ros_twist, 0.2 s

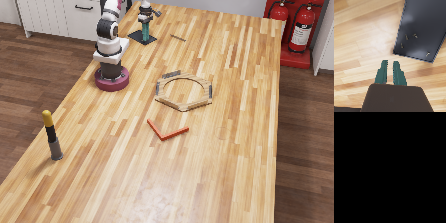R 67 362 53, 3 -12 -99, 38 92 -10, 10. Camera 603 -1361 1107, -17 73 -66, 97 25 2

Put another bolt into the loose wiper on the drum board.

twist: {linear: {x: -0.055, y: 0.069, z: -0.013}, angular: {x: -0.02, y: 0.11, z: 1.19}}
gripper: {position: 0.010}
